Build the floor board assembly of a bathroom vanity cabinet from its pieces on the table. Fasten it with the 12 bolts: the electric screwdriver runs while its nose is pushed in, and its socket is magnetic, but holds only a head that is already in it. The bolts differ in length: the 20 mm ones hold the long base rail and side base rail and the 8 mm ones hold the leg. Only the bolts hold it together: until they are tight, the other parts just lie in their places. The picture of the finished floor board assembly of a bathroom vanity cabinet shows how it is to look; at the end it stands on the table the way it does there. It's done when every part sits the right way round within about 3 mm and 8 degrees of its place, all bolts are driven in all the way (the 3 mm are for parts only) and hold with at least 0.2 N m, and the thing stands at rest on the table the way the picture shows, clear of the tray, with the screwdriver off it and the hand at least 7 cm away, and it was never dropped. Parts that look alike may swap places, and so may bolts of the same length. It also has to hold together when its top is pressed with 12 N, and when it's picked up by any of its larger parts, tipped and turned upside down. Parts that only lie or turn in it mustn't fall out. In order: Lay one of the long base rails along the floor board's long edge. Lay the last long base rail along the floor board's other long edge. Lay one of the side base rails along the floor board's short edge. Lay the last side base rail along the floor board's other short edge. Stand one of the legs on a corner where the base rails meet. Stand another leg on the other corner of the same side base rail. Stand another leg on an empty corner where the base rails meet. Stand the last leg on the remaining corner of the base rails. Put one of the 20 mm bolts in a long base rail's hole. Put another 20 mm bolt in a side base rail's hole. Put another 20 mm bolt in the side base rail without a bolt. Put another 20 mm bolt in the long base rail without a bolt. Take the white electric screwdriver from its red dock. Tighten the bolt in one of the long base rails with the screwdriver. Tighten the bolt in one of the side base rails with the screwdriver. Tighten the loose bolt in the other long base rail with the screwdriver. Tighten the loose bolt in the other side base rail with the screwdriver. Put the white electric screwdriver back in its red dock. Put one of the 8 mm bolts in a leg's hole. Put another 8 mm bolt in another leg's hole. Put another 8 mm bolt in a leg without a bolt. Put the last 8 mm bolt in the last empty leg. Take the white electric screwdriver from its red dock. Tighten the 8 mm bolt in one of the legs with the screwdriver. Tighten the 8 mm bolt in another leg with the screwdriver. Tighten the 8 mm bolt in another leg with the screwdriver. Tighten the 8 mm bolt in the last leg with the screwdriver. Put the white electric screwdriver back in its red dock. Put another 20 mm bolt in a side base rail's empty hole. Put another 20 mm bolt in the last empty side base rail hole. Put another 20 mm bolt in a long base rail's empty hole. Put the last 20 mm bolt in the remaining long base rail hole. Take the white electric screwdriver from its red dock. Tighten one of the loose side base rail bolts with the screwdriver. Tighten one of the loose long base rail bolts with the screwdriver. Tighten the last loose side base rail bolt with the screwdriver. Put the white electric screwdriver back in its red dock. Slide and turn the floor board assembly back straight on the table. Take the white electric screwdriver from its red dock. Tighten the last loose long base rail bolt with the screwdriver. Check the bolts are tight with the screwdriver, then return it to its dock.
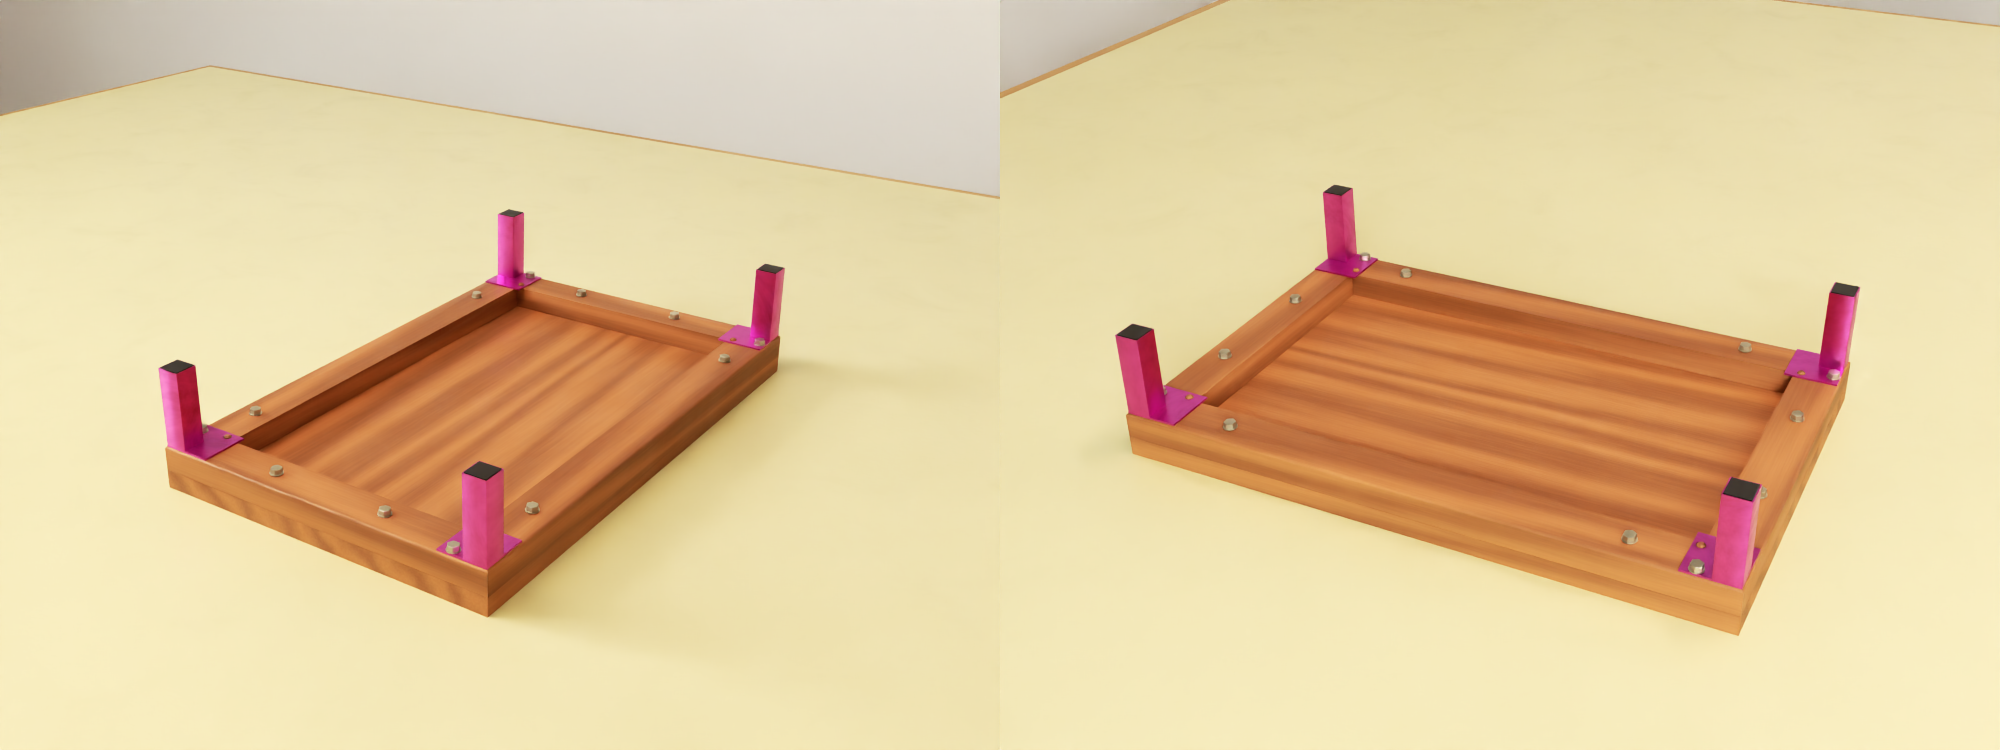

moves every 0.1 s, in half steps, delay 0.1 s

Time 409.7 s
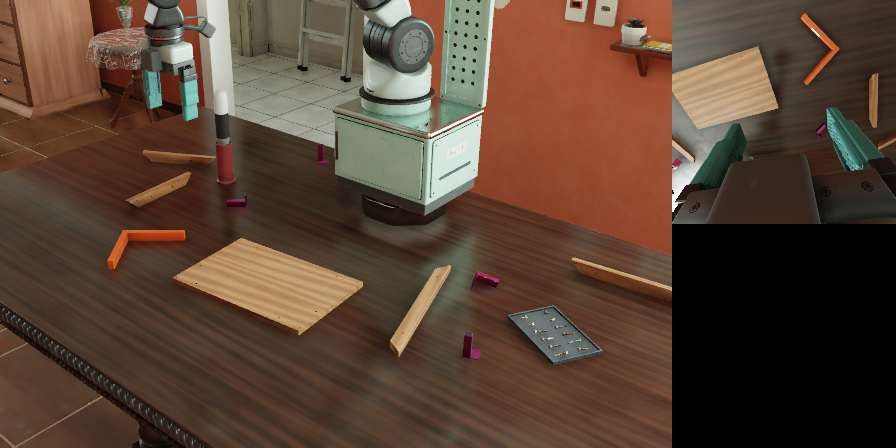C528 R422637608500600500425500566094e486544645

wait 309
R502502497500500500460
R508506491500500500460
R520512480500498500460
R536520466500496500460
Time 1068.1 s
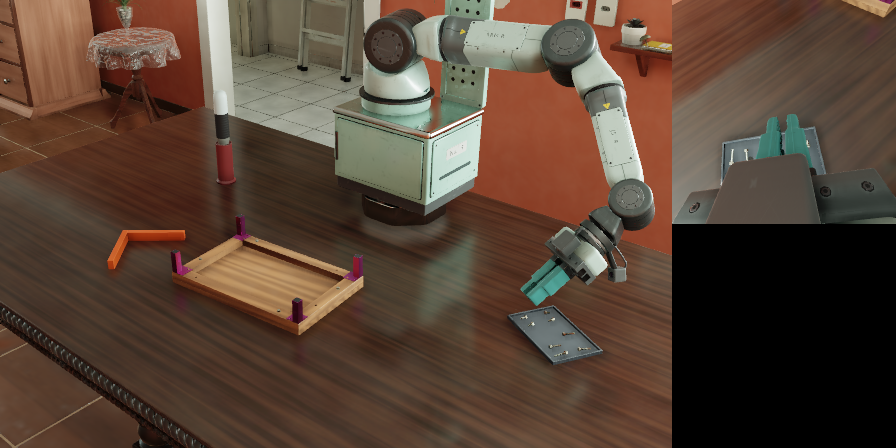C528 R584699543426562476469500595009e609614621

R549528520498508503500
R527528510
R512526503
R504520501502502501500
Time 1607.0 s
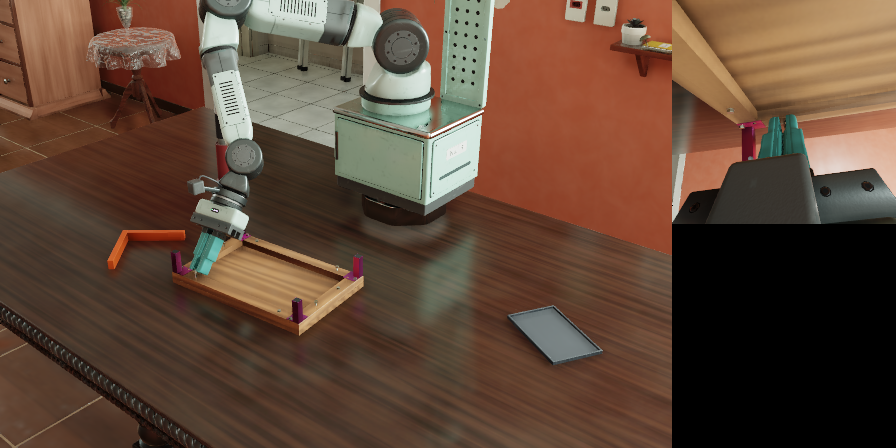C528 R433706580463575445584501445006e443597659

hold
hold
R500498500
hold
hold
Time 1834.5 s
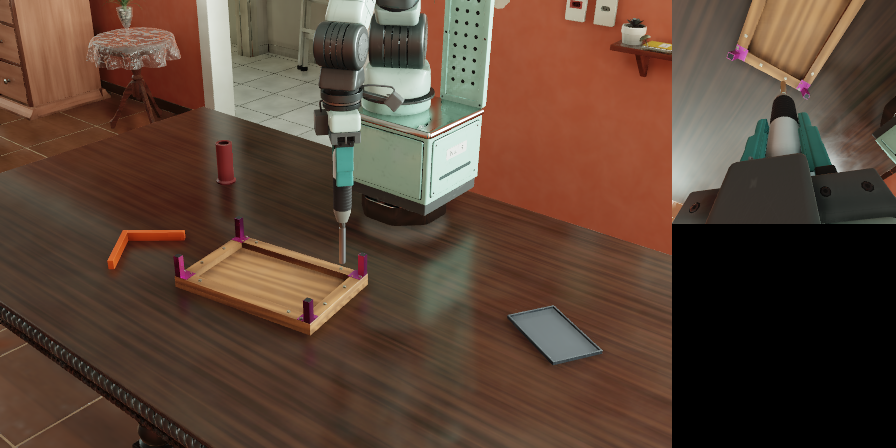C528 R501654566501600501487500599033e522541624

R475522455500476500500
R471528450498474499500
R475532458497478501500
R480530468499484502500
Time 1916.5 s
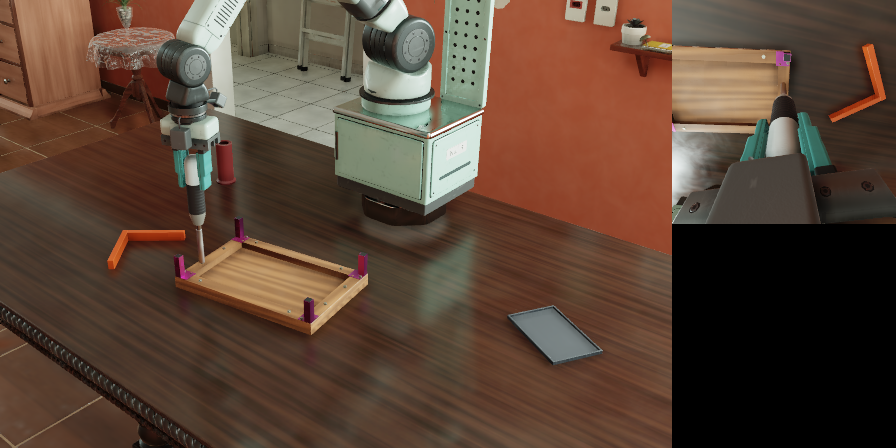C528 R433667592500600500405500532033e478555632

hold
R500506500
R500506500
R500508500
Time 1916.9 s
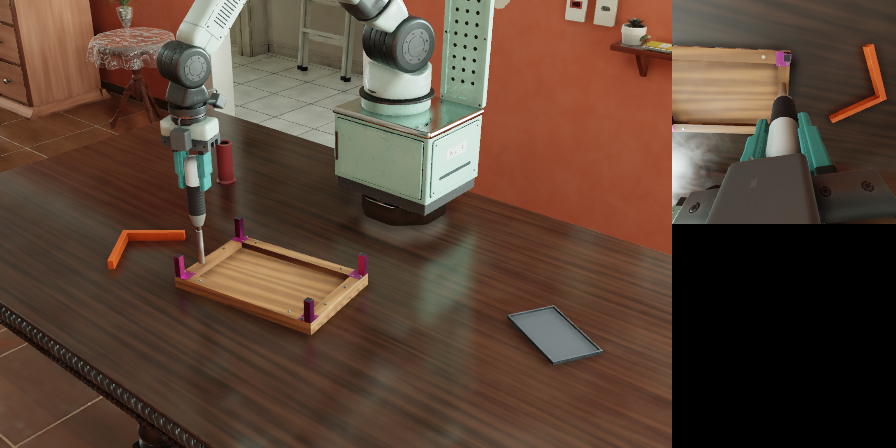C528 R433668592500600500405500532033e478555632

hold
hold
R502506501
R502508501
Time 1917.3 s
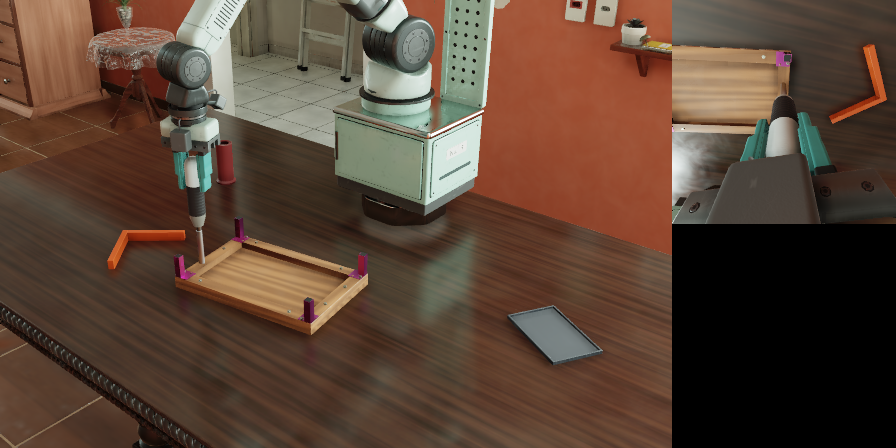C528 R433668592500600500405500532033e478555632

hold
hold
hold
hold
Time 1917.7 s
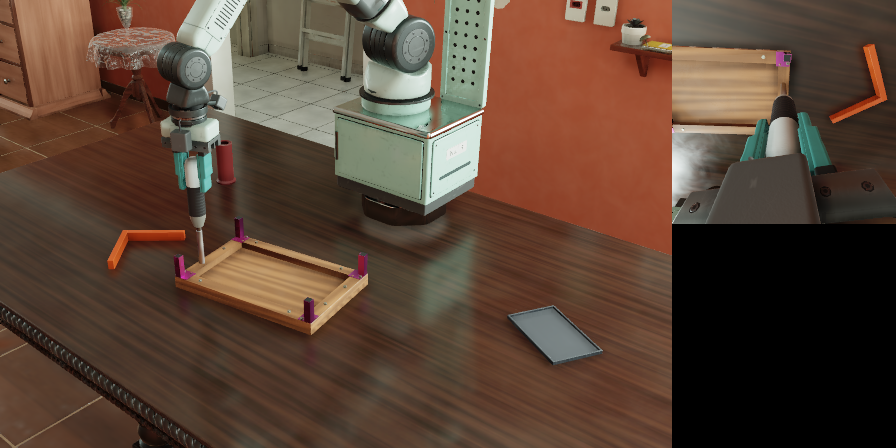C528 R433668592500600500405500532033e478555632

hold
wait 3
R500504500500496500500
R500496500500492500500
R502462501500490500500
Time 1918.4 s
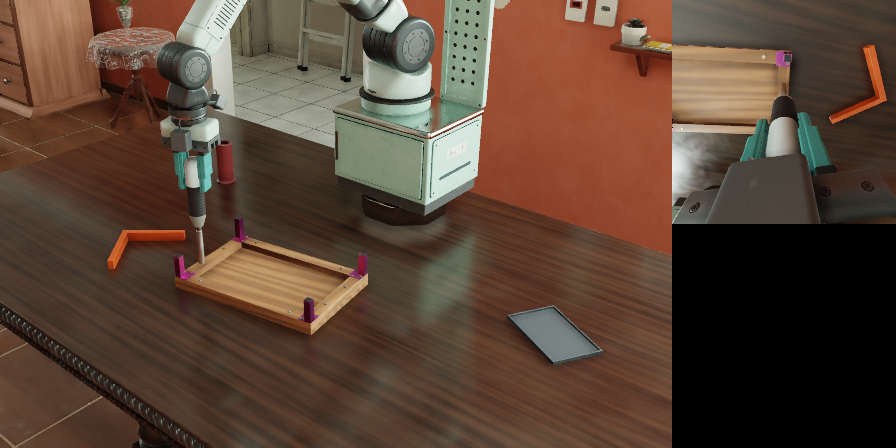C528 R433668592500600500405500531033e478555632

R503422502500490500500
R502416501
R500444500
R500474500
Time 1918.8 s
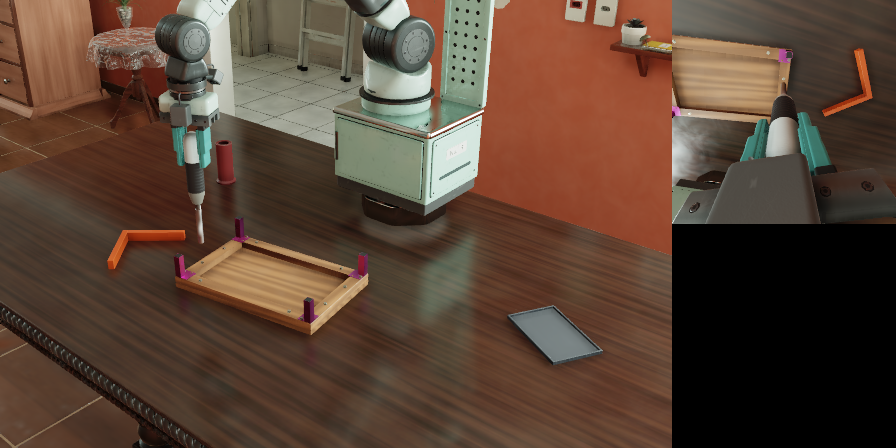C528 R433655592500600500403500526033e482550636

hold
hold
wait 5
R501498503
R505502510
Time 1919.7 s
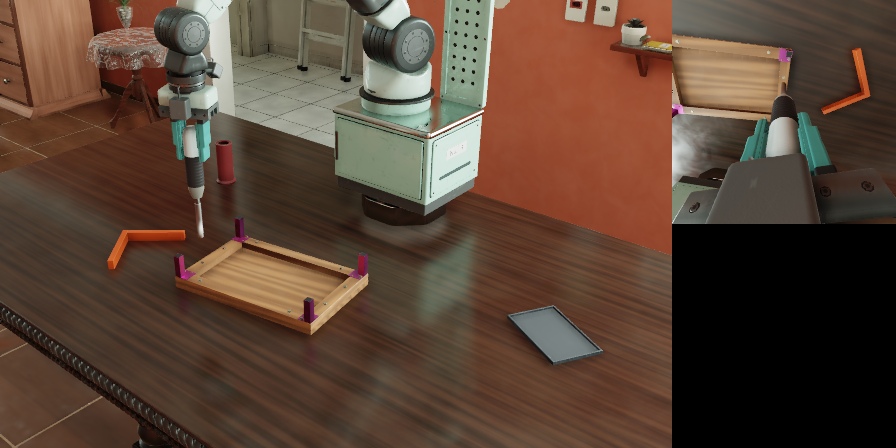C528 R433653592500600500403500526033e483549637

R510508521
R521516538
R529524550502500501500
R534528551
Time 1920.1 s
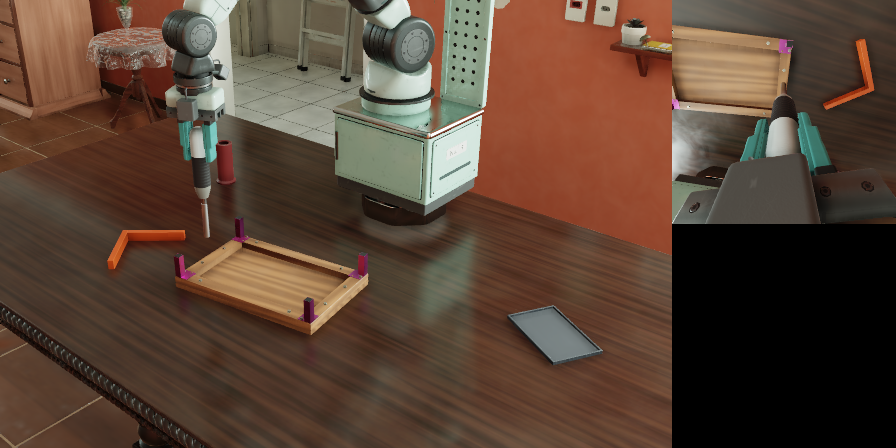C528 R436656598500600500403500526033e484547639

R529532543
R519530526
R510528514
R506520506
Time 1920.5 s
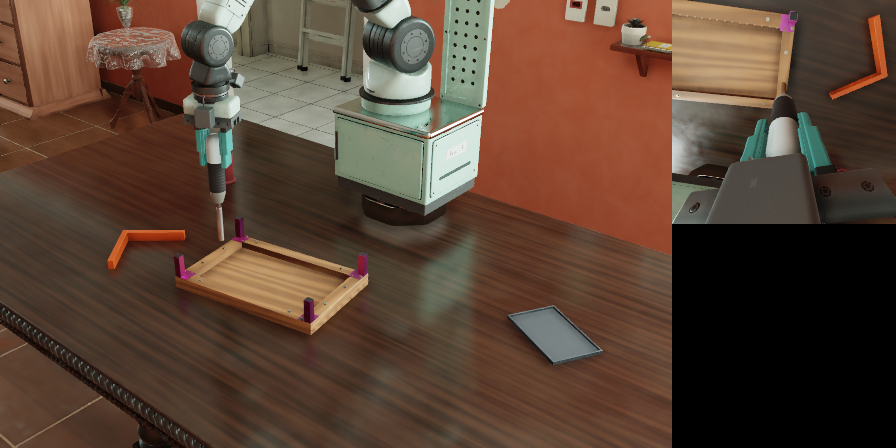C528 R441663606500600501403499526033e486545641

R502512504
hold
R500500500
hold
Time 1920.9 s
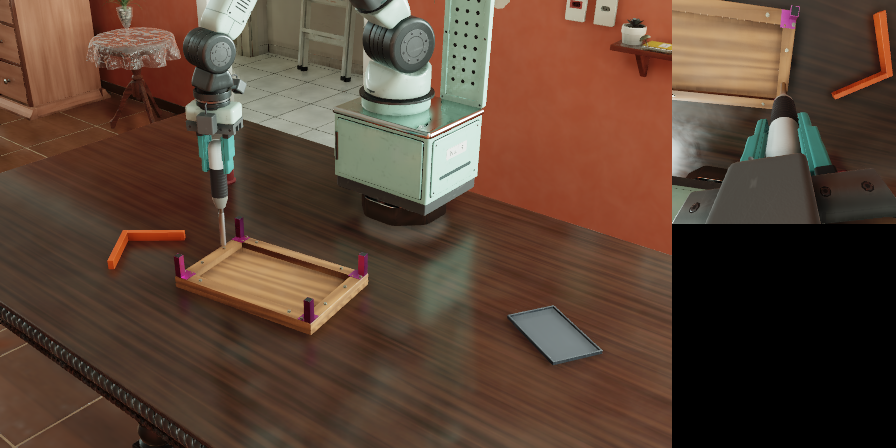C528 R442665606500600501403500526033e484546640

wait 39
R500500500
R500502500
R500504500
R500506500
R500504500
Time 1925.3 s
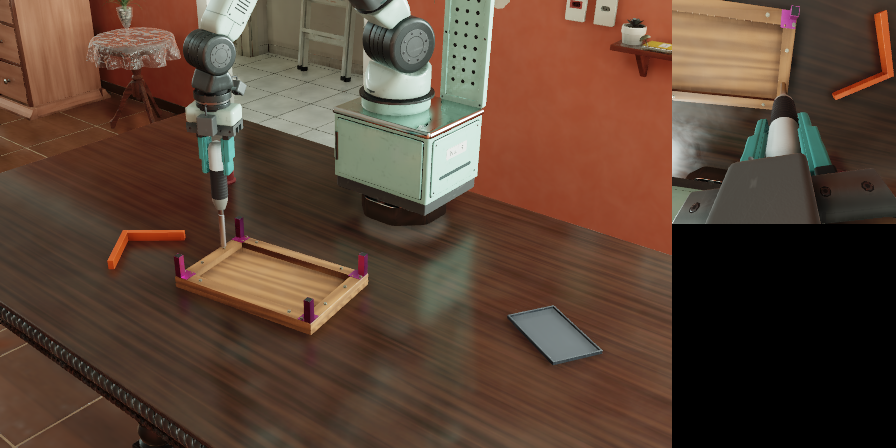C528 R442666606500600501403500526033e484547640

R500504500
R500502500
R500504500
R500504500
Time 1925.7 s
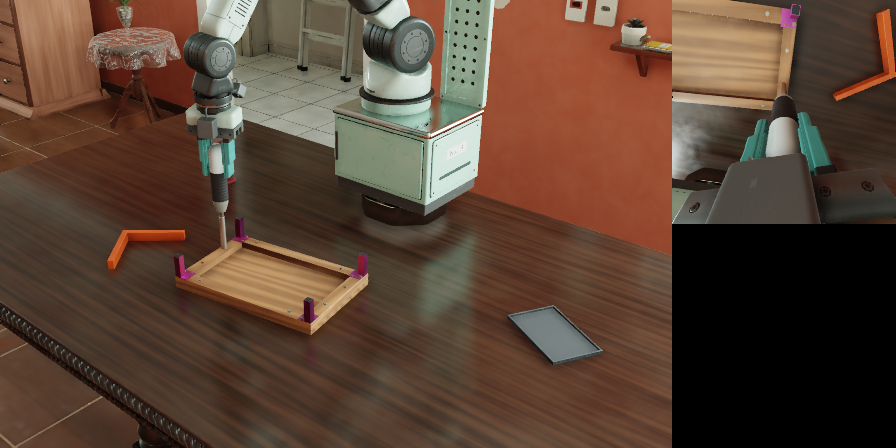C528 R442667606500600501403500526033e483547640

hold
R500506500
R500506500
R500506500
R500506500
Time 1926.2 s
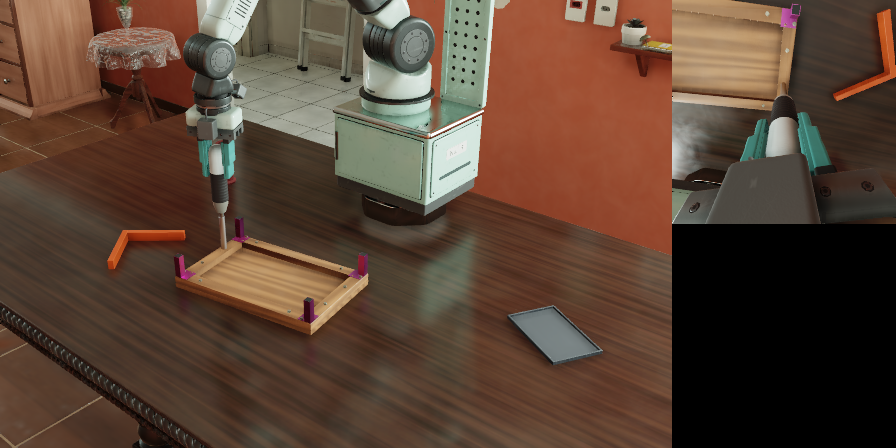C528 R442668606500600501403500526033e483548639

R500508500
hold
hold
R500508500
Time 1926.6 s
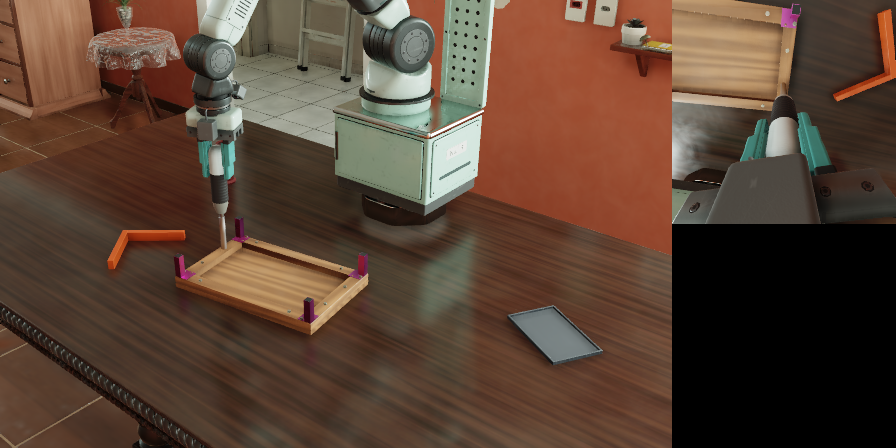C528 R442668606500600501403500525033e483548639

hold
hold
R500506500
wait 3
R500504500500498500500
R500502500500492500500
R500478500500490500500
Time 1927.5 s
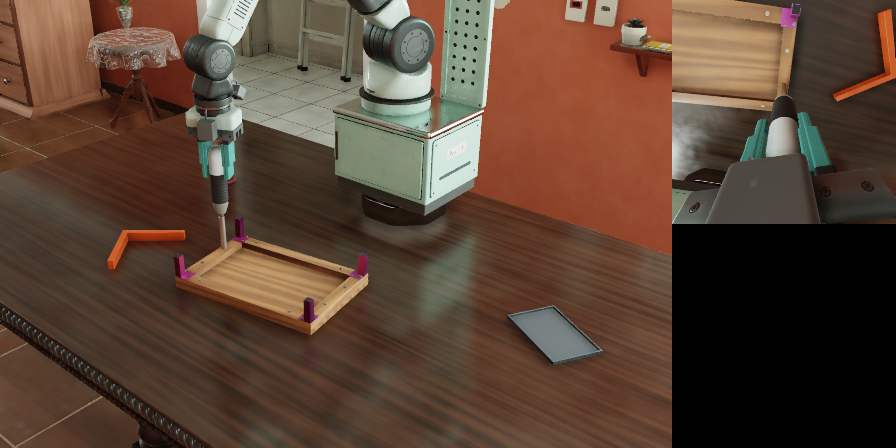C528 R442668606500600501403500525033e483548639

R499436502499490502500
R497414501
R497430501
R500462500
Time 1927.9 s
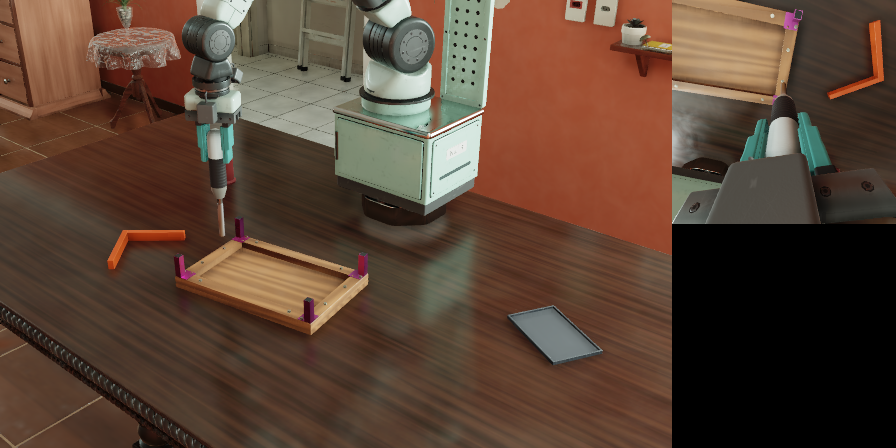C528 R441658606499600501402499519033e488543644

hold
hold
hold
R500498500
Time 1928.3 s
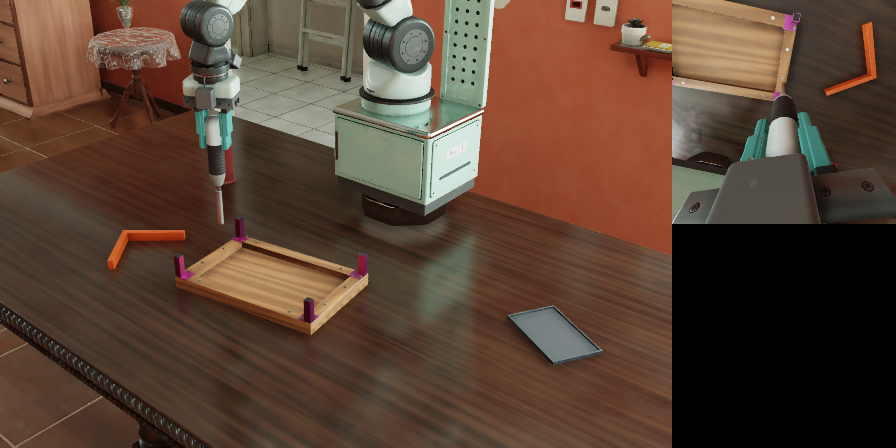C528 R441653606499600501402499519033e490542645

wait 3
R502498501
R507498504
R514500512
R526502522
R540504531
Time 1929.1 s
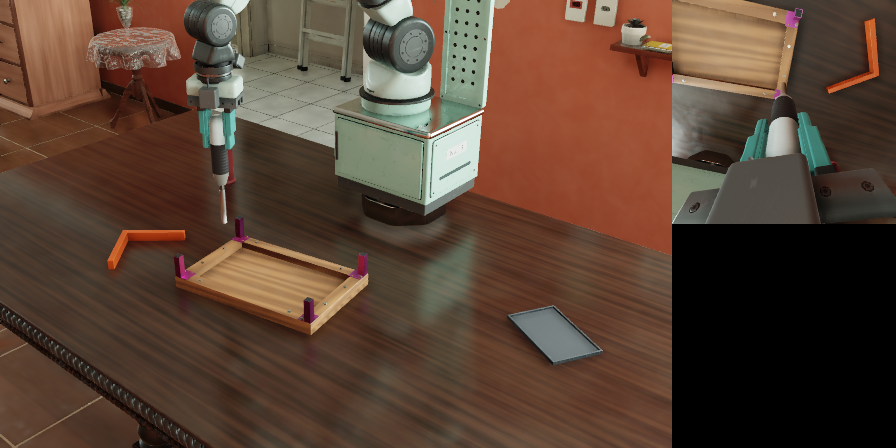C528 R443653608499600501402499519033e491541646

R544506536501498498500
R541510536
R531518530
R520524520
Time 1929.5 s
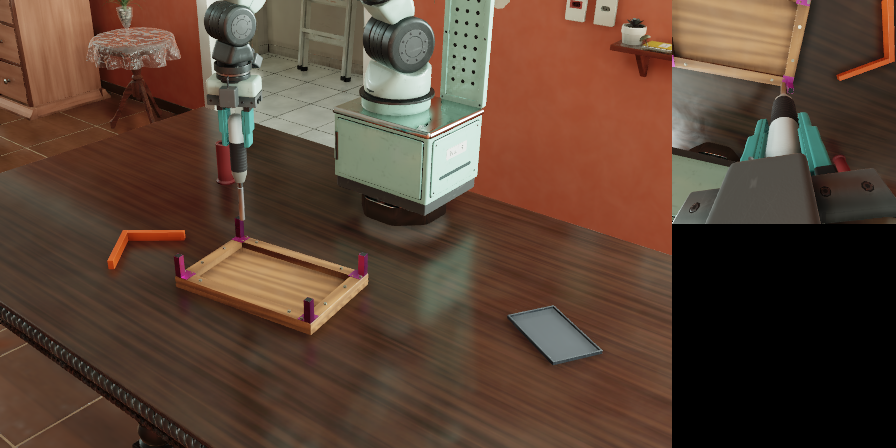C528 R452656615500600501402500518033e495538649

R506528513
R497530508
R495526504
R496524502
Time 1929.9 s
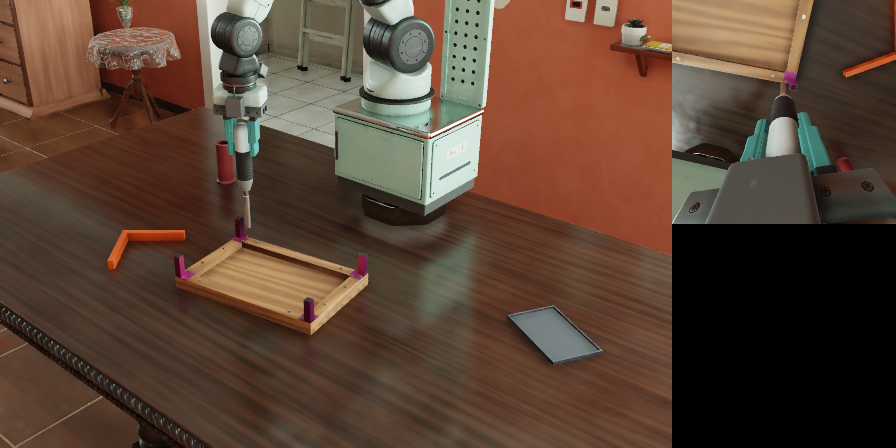C528 R453662617500600501402500518033e493539648

R499516502
R500510500
hold
hold
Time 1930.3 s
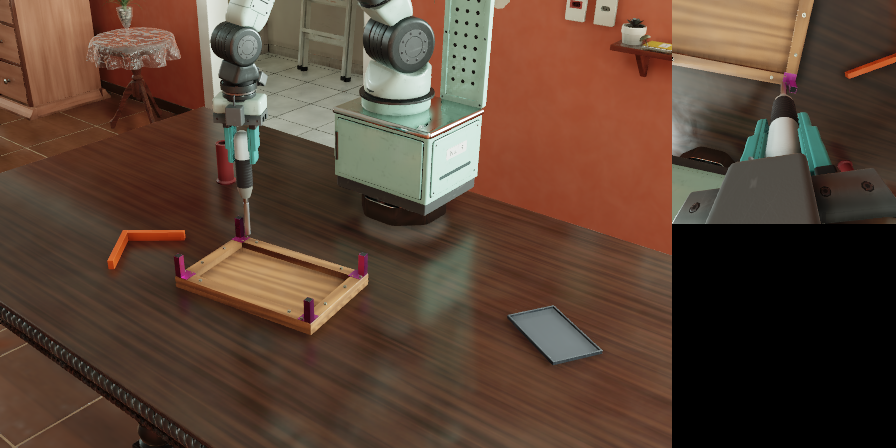C528 R453665618500600501402500518033e490541647

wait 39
R499498502
R496498502
R496498502499500502500
R496498502
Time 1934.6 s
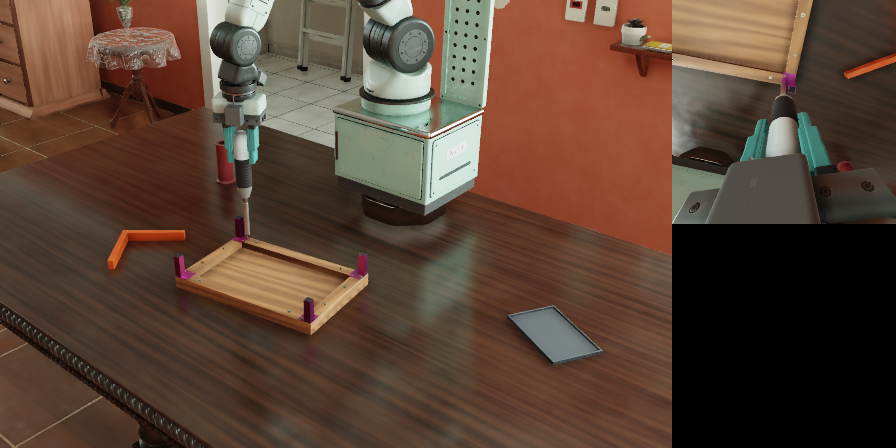C528 R452665618500600501402500518033e490541647

R498498503
hold
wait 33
R500500500
R500502500
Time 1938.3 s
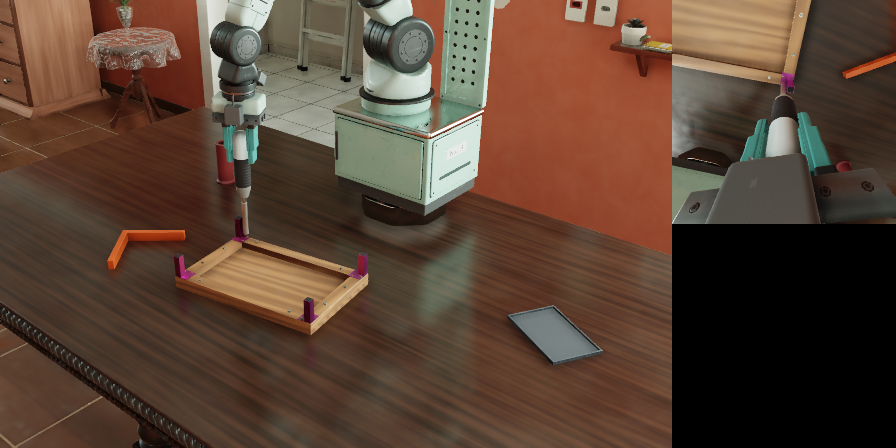C528 R452665618499600501402499518033e490541647

R500504500
R500504500
R500504500
R500504500
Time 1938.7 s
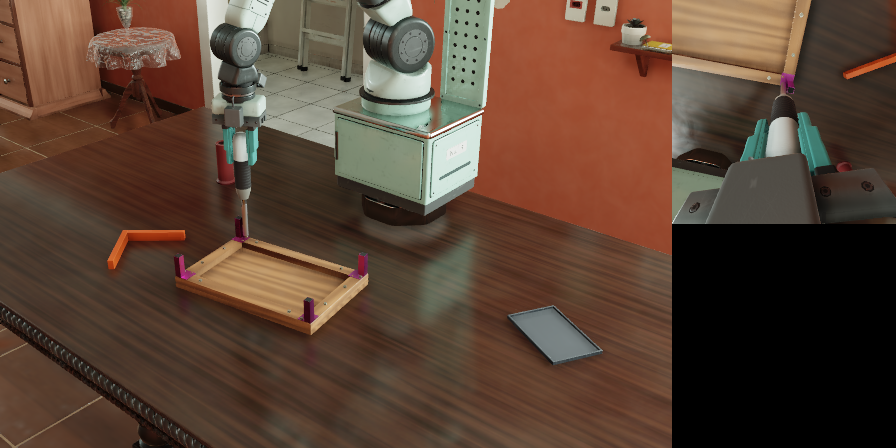C528 R452666618499600501402499518033e490541647

R500504500
hold
R500506500
R500506500
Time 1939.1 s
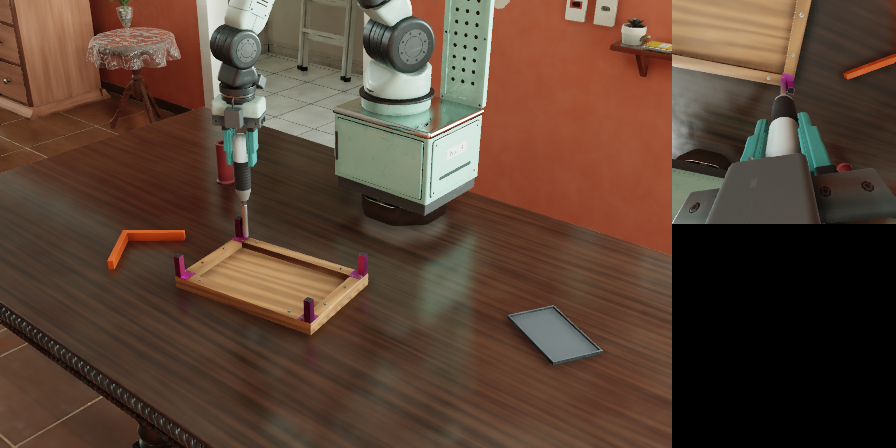C528 R452667618499600501402499518033e489542646

R500506500
R500506500
R500506500497500501500
R500506500
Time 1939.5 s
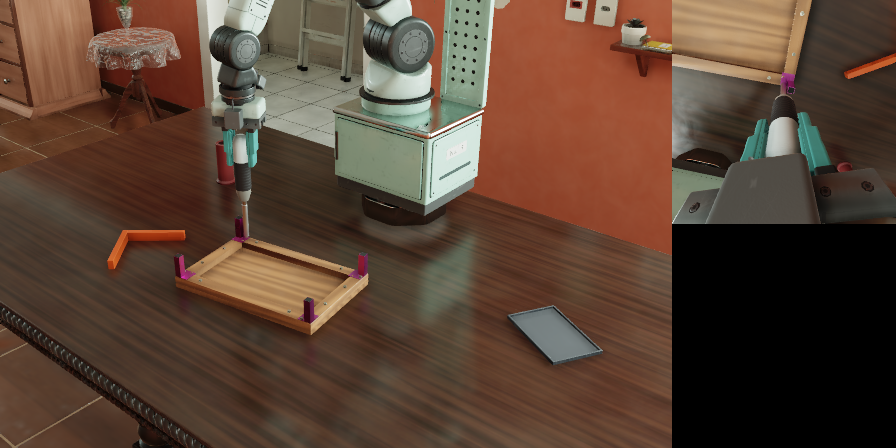C528 R452667618500600501402500518033e489542646

hold
R501506498
hold
hold
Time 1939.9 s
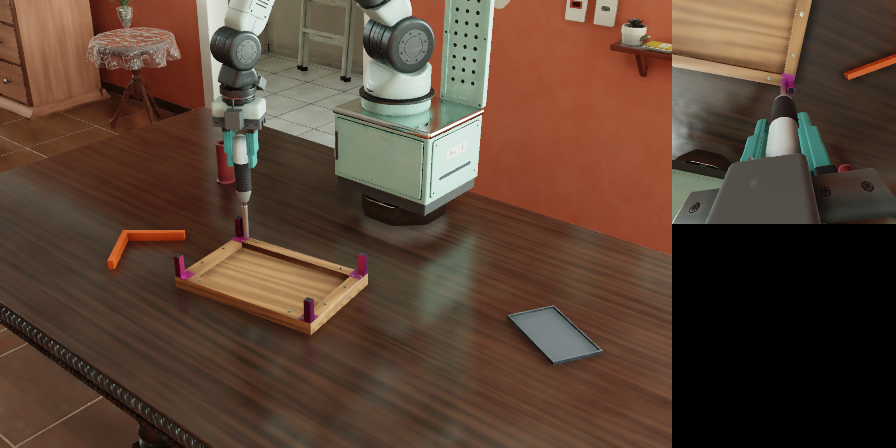C528 R452668618500600501402500518033e489542646

R498506499
hold
hold
hold
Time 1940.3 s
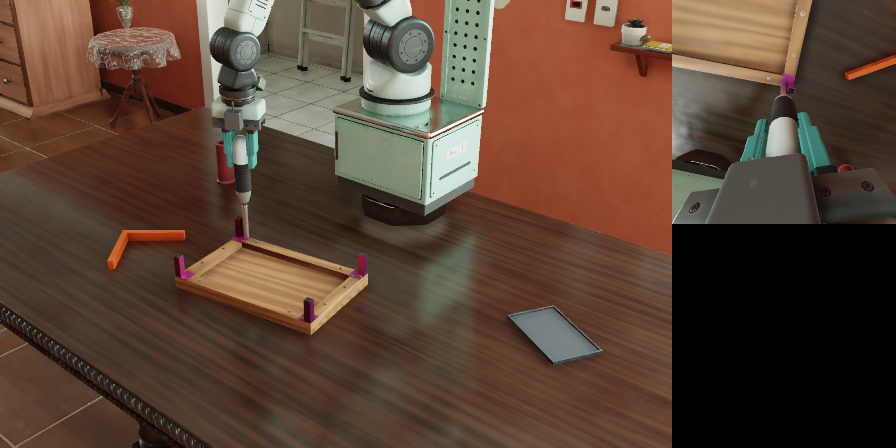C528 R452668618500600501402500518033e488542646

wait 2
R501502498499498502500
R501498498499492502500
R500468500499490502500
R502422501500492500500
R502410501500494500500
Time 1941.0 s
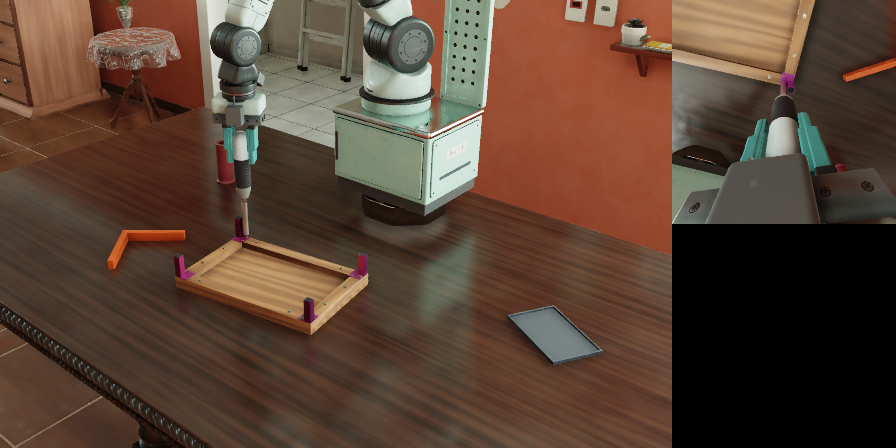C528 R452663618499600500401499513033e490541647

R500436500
R500468500
hold
hold
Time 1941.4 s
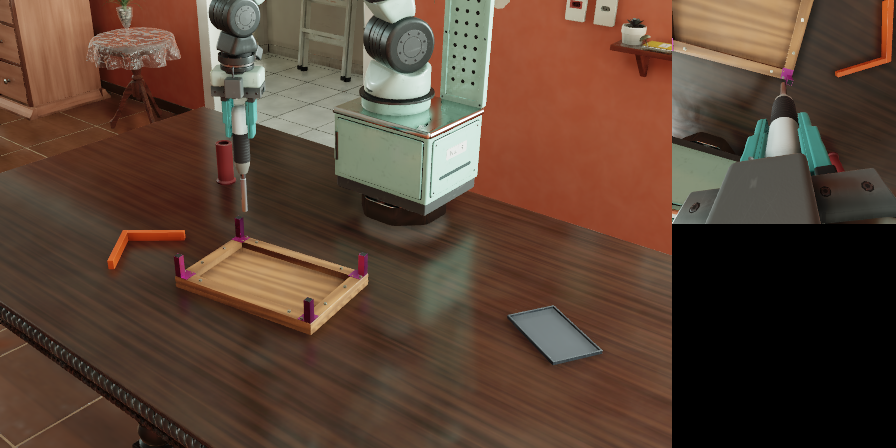C528 R452652619499600500401499511033e498536653

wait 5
R501500498
R505508492
R515520484
R523534476498500499500
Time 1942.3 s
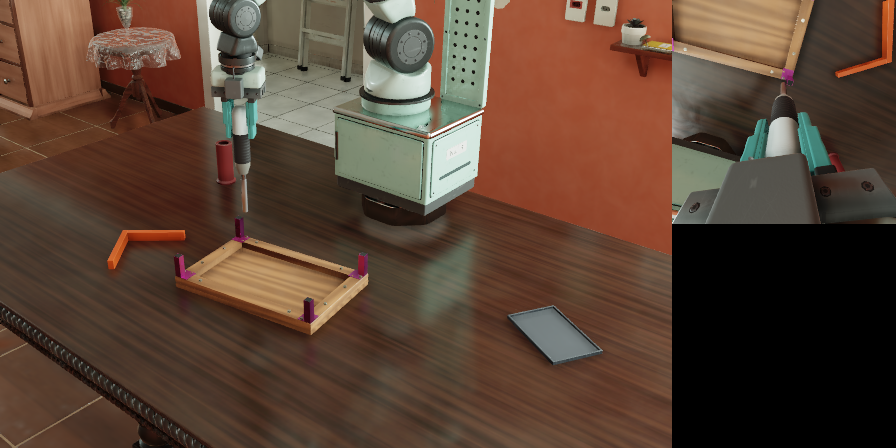C528 R453653618499600500401499512033e498536652

R525542476
R519542482
R511534490
R503524495
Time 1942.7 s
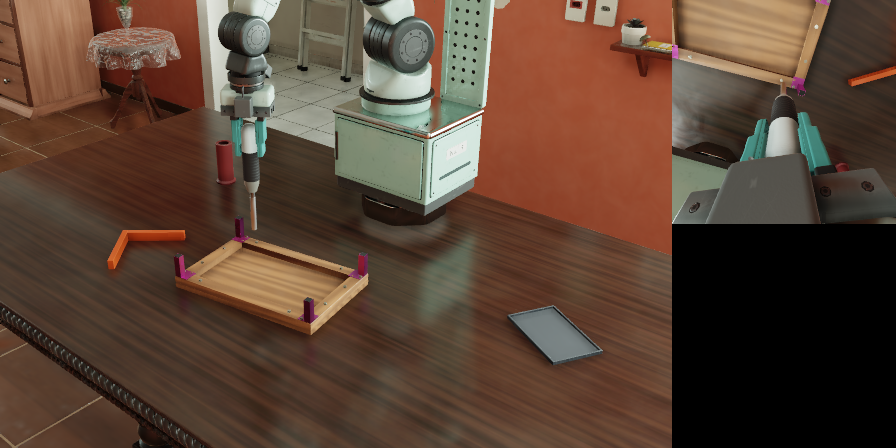C528 R457661613500600500401500512033e494539648

R501514498
hold
hold
hold
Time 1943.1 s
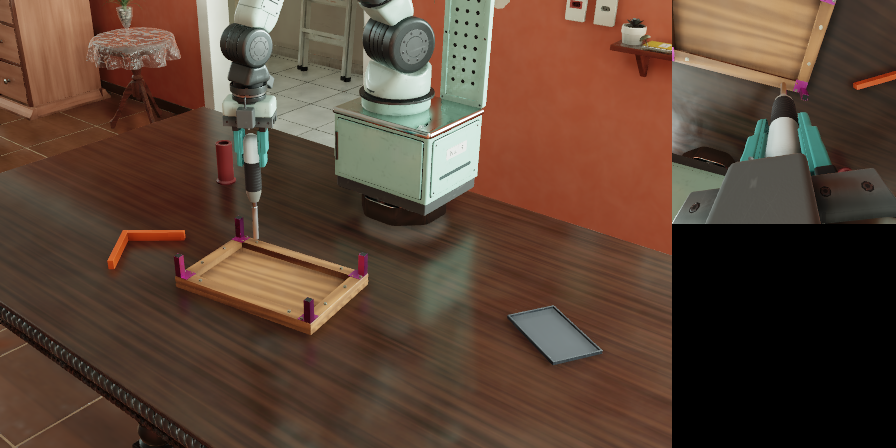C528 R458665613500600500401500511033e492540645

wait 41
R500500500
R500502500
R499504502
hold
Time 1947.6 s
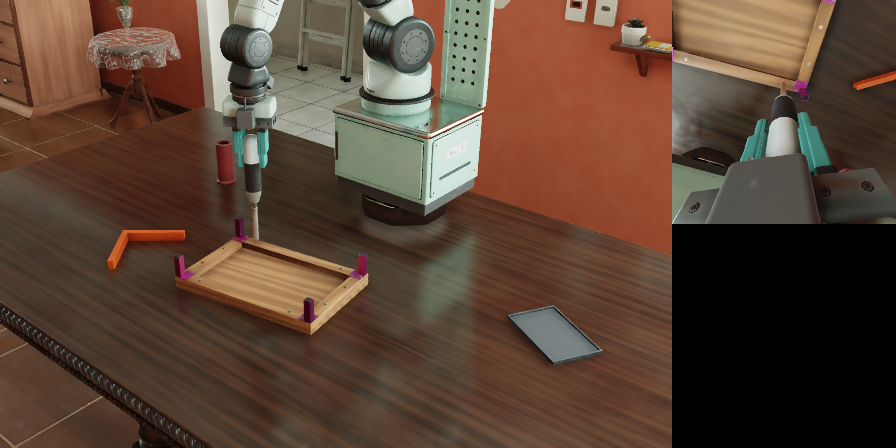C528 R458665613500600500401500511033e492540645

R500504500
R500504500
R500504500
R500502500
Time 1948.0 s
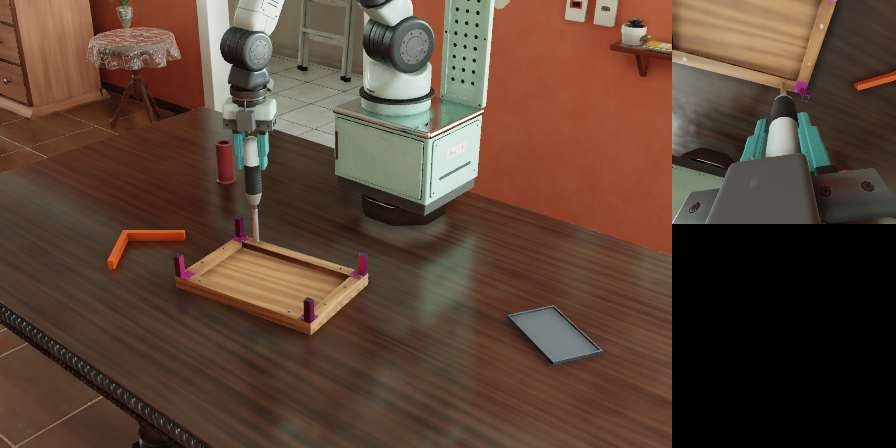C528 R458667613500600500401500511033e491541645

R500502500
R500504500
R500506500
R500506500
R500506500
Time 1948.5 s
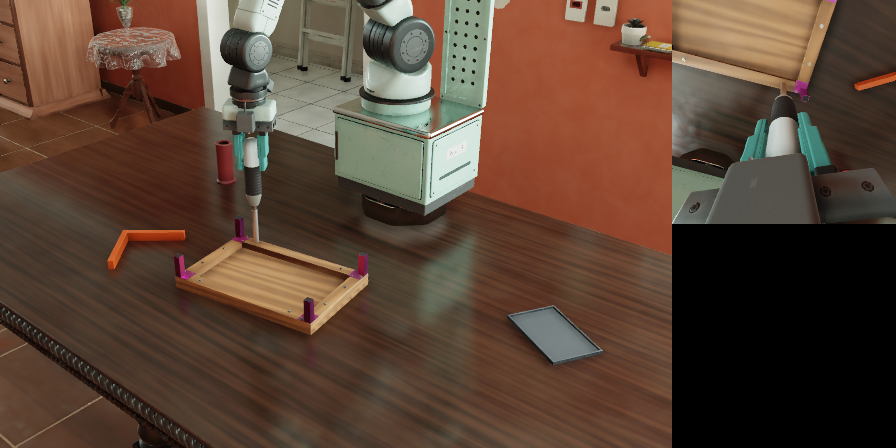C528 R458667613500600500401500512033e491541645

R500506500
hold
R500506500
R500506500
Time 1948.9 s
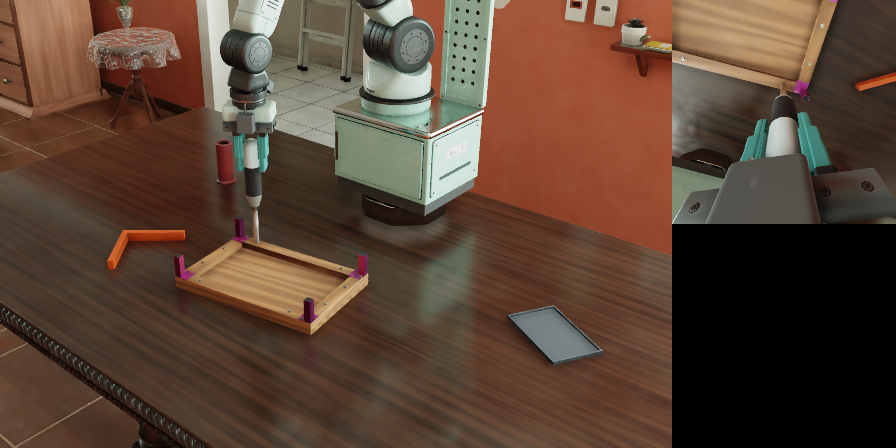C528 R458668613500600500401500511033e490541644

hold
hold
hold
hold
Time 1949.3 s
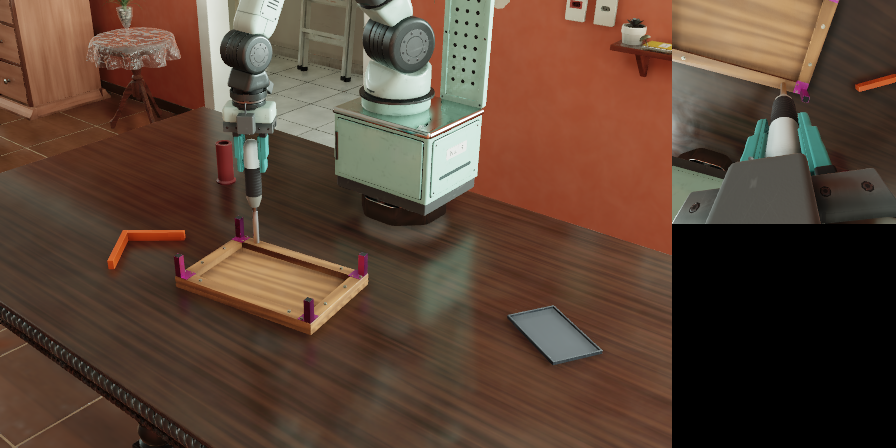C528 R458668613500600500401500511033e490542644

hold
hold
hold
hold
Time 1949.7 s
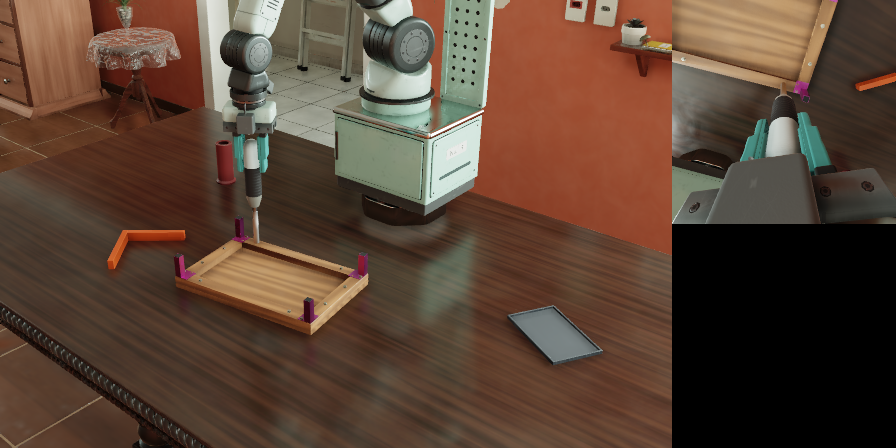C528 R458668613500600500401500511033e490542644

R500500500500494500500
R498480499500490500500
R500438500499490502500
R500412500499492502500
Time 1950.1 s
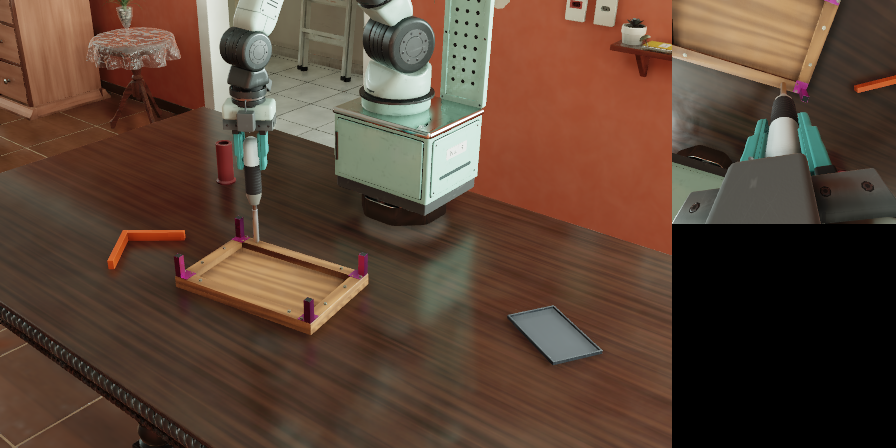C528 R457665613500600500400500507033e491541645

R501426498
R502460501
R500484500
hold
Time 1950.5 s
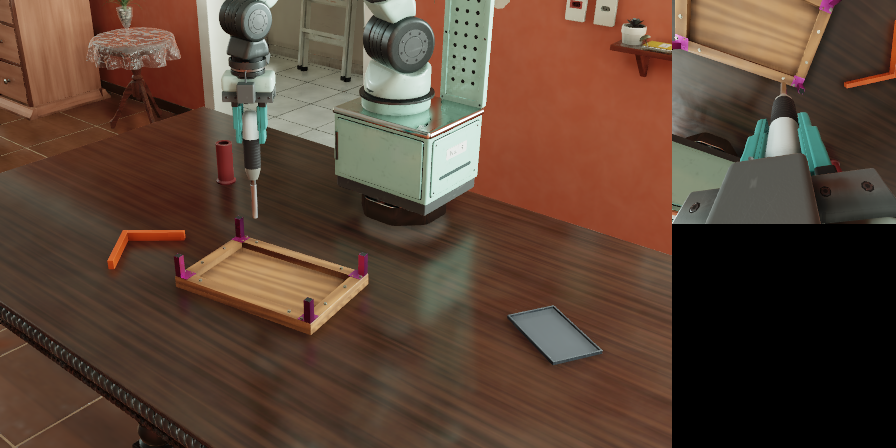C528 R458653613500600500400500504033e500536651

R500498500
hold
hold
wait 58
R496498502
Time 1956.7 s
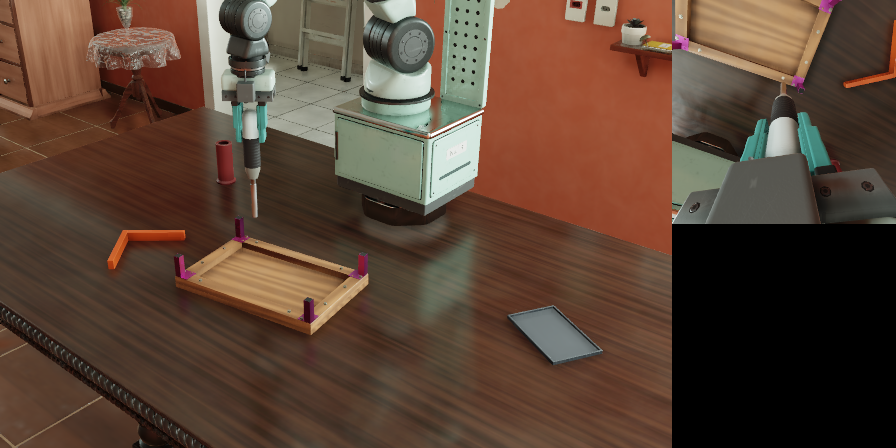C528 R458652613500600499400500504033e500535651

R489494510
R479492522500496500500
R465488539500494500500
R452486555501492498500
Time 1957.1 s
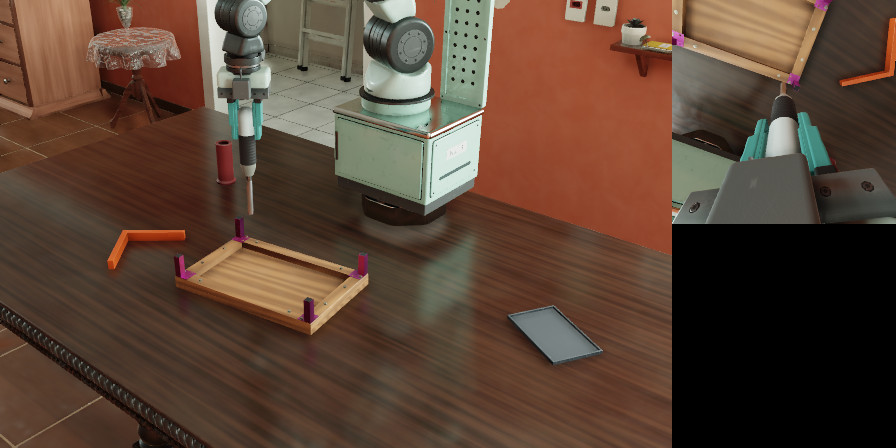C528 R455652616500600499400500503033e499535653

R442480570500490500500
R440480580500488500500
R442480589502488501500
R447480592502488501500
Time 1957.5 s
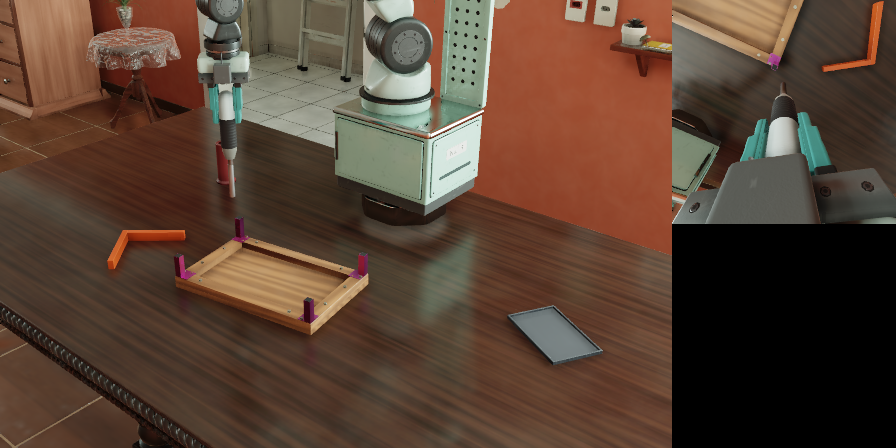C528 R443648631500600499400500495033e497535658

R453478594500488500500
R460478594500488500500
R465478594500490500500
R471480596502490501500
